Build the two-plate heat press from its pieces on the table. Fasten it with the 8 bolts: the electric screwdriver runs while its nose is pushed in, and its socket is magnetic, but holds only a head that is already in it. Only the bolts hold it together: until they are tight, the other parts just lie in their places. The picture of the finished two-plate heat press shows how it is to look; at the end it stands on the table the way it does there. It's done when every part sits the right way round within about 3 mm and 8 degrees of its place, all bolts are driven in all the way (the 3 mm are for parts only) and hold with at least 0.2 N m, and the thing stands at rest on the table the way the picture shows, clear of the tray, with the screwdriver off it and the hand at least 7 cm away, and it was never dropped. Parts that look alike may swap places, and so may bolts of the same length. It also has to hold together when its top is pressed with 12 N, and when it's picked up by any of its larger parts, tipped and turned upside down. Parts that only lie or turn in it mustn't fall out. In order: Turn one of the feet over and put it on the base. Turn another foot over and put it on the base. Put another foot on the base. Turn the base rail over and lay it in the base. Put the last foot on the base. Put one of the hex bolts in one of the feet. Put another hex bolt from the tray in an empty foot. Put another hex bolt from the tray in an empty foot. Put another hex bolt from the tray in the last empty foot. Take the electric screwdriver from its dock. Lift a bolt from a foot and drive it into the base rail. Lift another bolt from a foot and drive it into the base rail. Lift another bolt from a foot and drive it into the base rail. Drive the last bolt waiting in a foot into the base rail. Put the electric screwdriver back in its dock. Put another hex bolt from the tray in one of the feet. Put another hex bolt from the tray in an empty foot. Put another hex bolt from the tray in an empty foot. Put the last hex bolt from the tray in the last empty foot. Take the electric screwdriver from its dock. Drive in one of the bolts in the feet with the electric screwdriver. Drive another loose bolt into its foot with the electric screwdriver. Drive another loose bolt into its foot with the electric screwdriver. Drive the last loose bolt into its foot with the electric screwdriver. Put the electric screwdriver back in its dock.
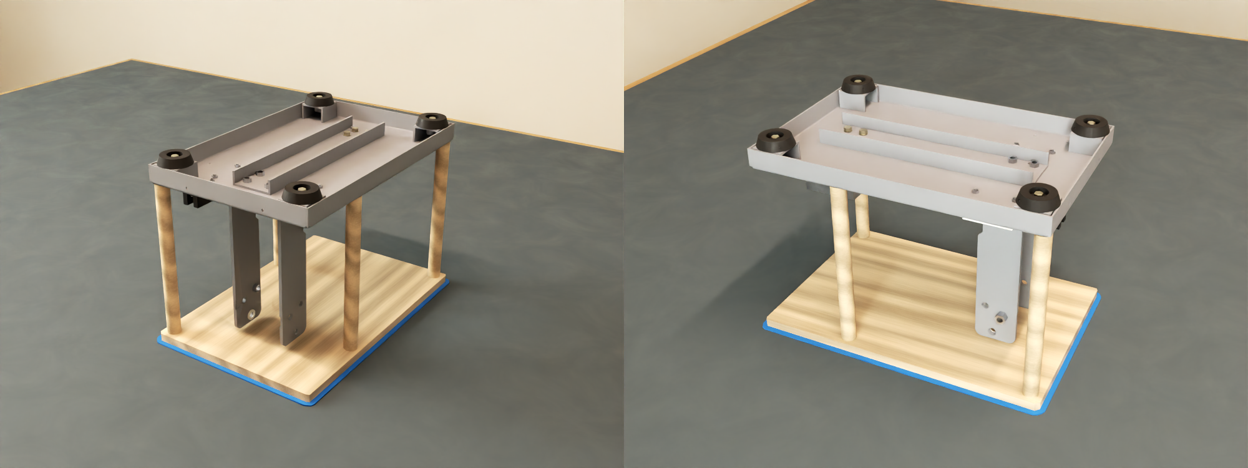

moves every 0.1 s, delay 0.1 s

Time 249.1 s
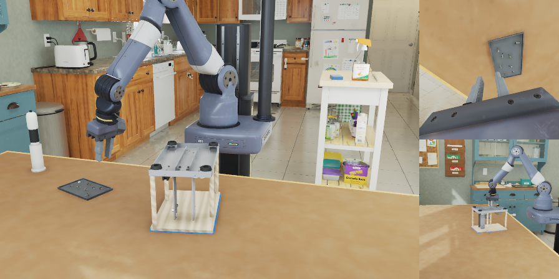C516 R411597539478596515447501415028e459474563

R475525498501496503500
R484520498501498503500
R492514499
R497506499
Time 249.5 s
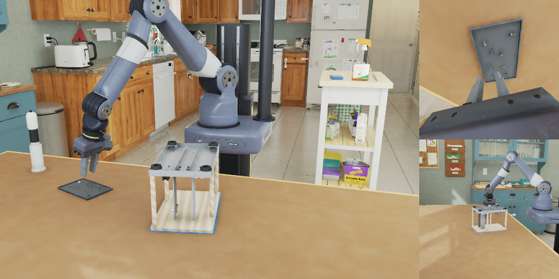C516 R401608538473595516451501413028e453482559

R499502500
hold
hold
hold
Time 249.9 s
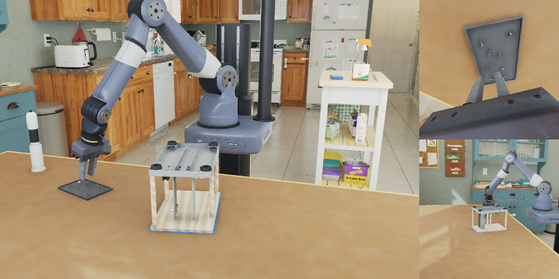C516 R401609538473595516451501413028e452482559

hold
hold
hold
hold
R500500501
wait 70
R500503501500500500484
R499510501
R499513501
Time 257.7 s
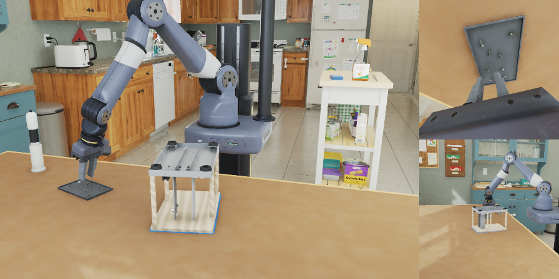C516 R400611538473595516451501413017e451484559

R499510501
R500506500
R500504500
R500502500
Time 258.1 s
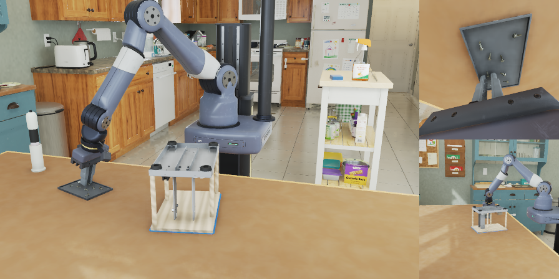C516 R400614538473595516451501413011e450486558

R500503500
R500503500500500500489
hold
hold
hold
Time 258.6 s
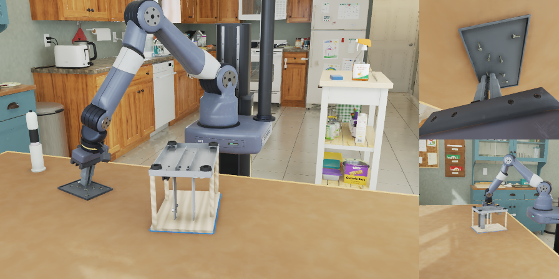C516 R400614538473595515451500413006e450486557

R501503502
hold
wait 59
R501499502
R501487503501500501500
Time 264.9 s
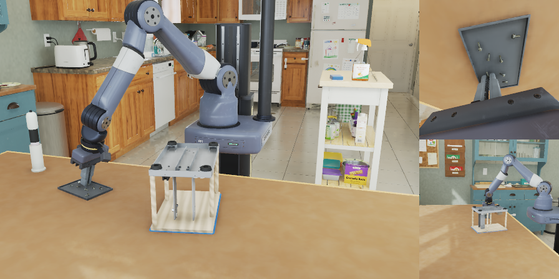C516 R400614538473595516451500413006e450486558

R500472502502499503500
R502458501503498506500
R509454502505497508500
R520455503506496510500
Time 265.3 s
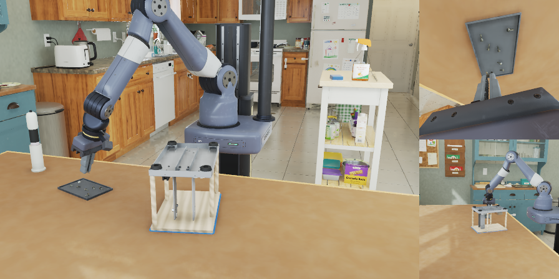C516 R401598539465592519454500411006e458476561

R531461503506496511500
R537465504505495512500
R541467504506495513500
R541471504506495513500
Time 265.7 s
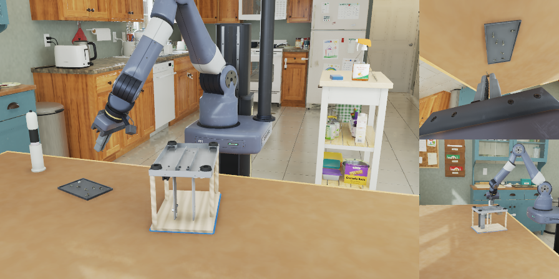C516 R417582540447582523460500408006e476464564

R542473503506495513500
R543473503505495514500
R544473502505495514500
R545475501505495514500
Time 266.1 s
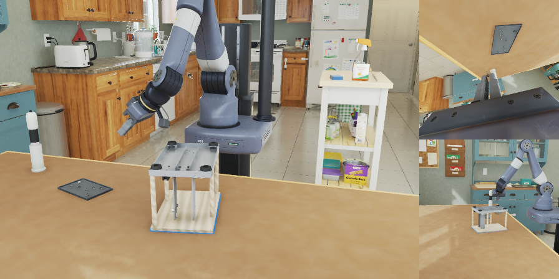C516 R435570541430567523468499405006e492458566

R546477499505495515500
R546479496505495515500
R546481492505495515500
R547483489504495515500
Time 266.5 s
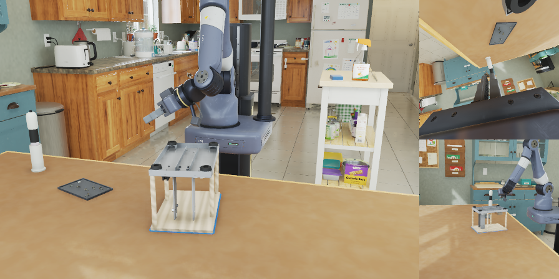C516 R455561539414547520477499403006e506457565

R546485486504495514500
R546489482504495514500
R546493478503496514500
R545496475503496514500
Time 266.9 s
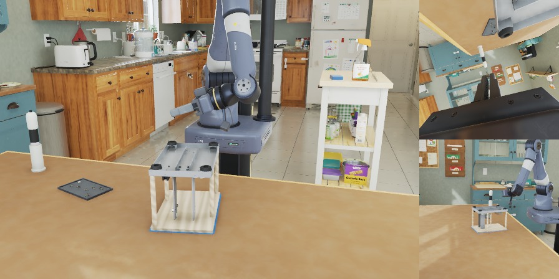C516 R476555531405527515485499401006e521463557

R544500473502496513500
R542505473502496512500
R539511476502496511500
R530519481501497510500
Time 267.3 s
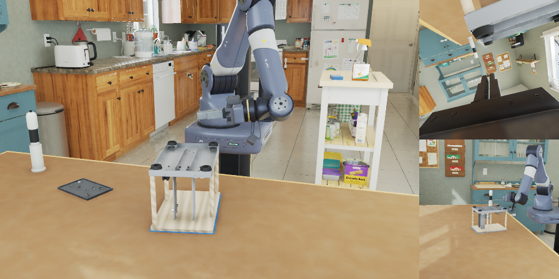C516 R495557519401508509491500400006e537475547

R520523487501498507500
R510522494501498505500
R502517499
R500511501
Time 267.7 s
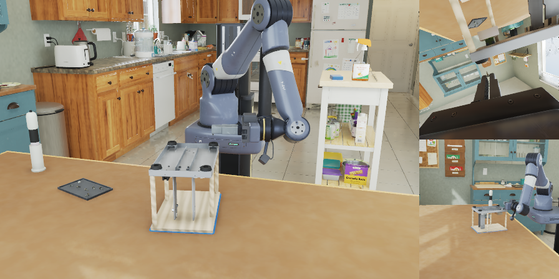C516 R501566516400500506494500400006e544487540

R500505501
R500501501500500500500
R499500500
hold
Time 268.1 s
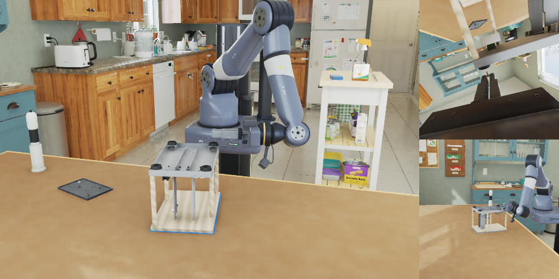C516 R501567515400499506494500400006e544488539

hold
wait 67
R500501502
R500504503
R500507504
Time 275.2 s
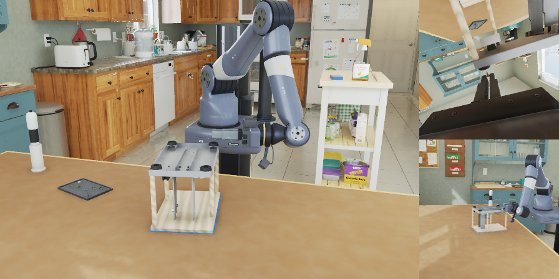C516 R501568516400499506494500400006e545489539

R499507503
R499506501
hold
R499502500
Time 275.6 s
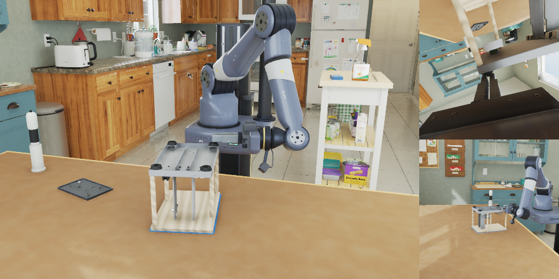C516 R501570516400499506494500400006e545491538

R500501501
hold
R499500502
hold
R499501502
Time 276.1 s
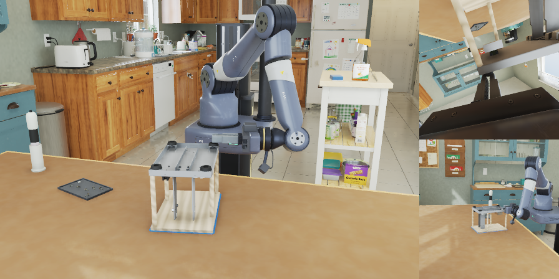C516 R501571516400499506494500400006e545491537

R499501501
R499502501
hold
hold
hold
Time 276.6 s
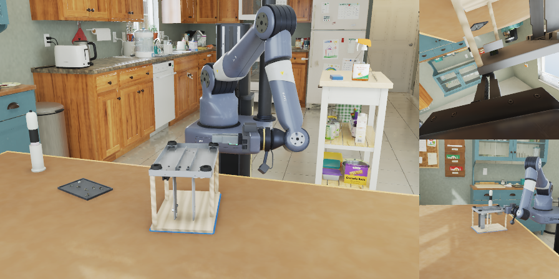C516 R501571516400499506494500400006e545491537

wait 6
R499501501
R500500502
hold
R499500501
R500500501
R500501501
R500501502
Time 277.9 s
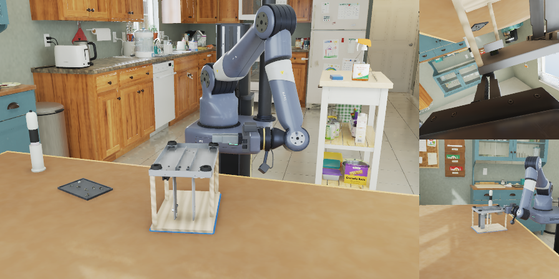C516 R501571516400499506494500400006e546491537

R499501502
hold
R498501501
R498502501
R499502501
hold
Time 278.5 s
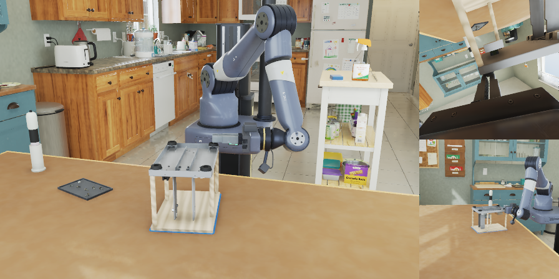C516 R501571516400499506494500400006e546491537

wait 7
R499501500
R498500499
hold
R499500499
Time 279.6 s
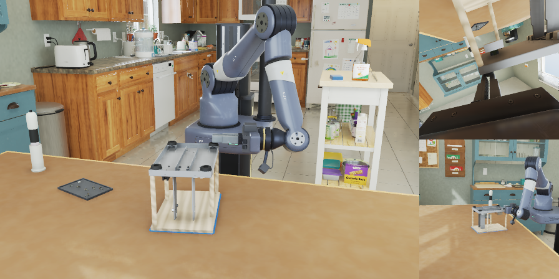C516 R501571516400499506494500400006e545491537

R500501500
hold
R500500502
R499499502
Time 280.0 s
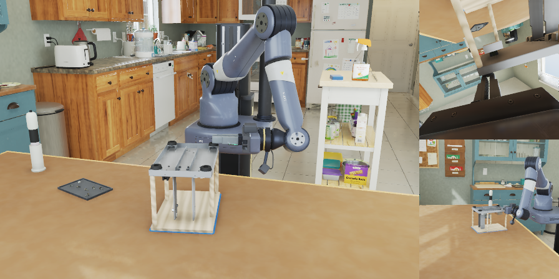C516 R501571516400500506494500400006e546491537

R498499501
R498500500
R499501500
R500501501
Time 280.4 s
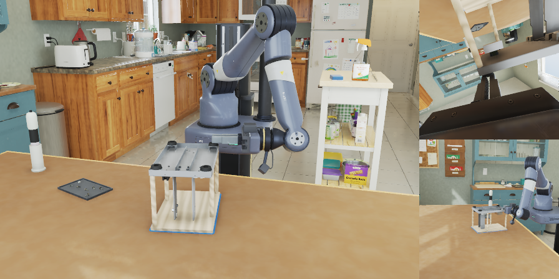C516 R501571516400500506494500400006e545491537

hold
hold
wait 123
R499500500500500500514
R499500500500500500506
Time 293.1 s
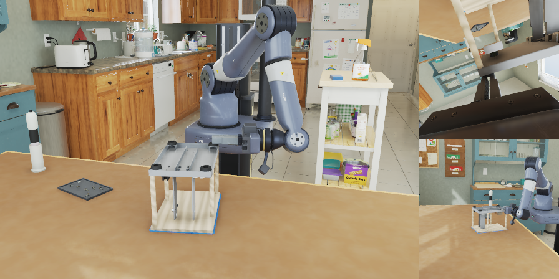C516 R501571516400499506494500400008e545492537

hold
hold
R500497501
R500486502499503499500
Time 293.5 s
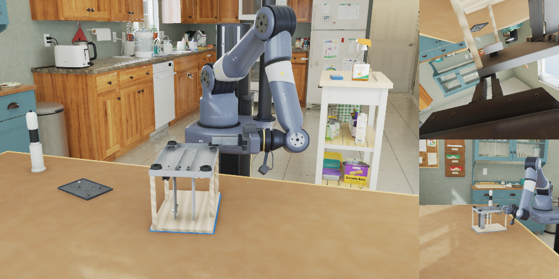C516 R501571516400499506494500400012e545491537

R497475504498506497500
R489468508496512494500
R479467513493517492500
R466478518492521490500
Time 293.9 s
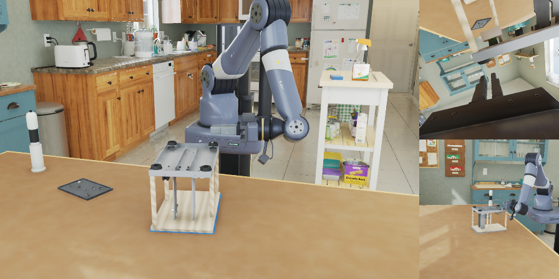C516 R498560518402506519481496402012e536479542

R456490522491523489505
R453499523489524490500
R452503523487526490500
R454507518487527490500
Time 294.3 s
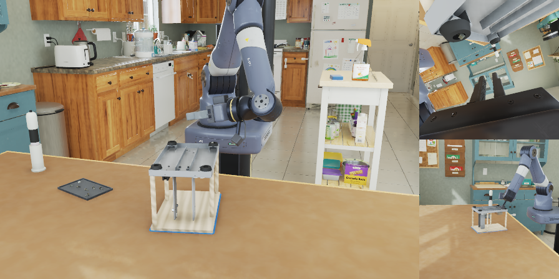C516 R479557527417526549447488416017e516470545

R453511513486528490500
R453515509485528492500
R453518505484529493504
R456521499483528493500
